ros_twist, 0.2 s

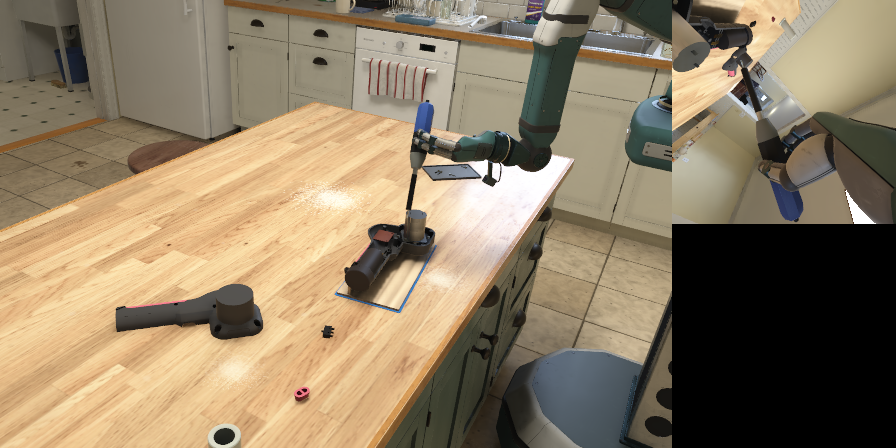R 505 364 256, 99 9 15, -11 98 14, 22, tips 32 30 123, 22 71 127, 5 63 124. Base. Camera 85 1429 653, 44 -76 -47, -85 -52 4

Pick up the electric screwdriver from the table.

twist: {linear: {x: 0.187, y: -0.002, z: 0.002}, angular: {x: -0.12, y: 0.95, z: -0.19}}
gripper: {position: 0.008}
thumb: {thumb_x: -0.014, thumb_y: 0.000, thumb_z: 0.000}
index: {index_x: 0.000, index_y: 0.000, index_z: 0.000}
middle: {middle_x: 0.000, middle_y: 0.000, middle_z: 0.000}
cmd_vel: {linear: {x: 0.000, y: 0.000}, angular: {z: 0.00}}
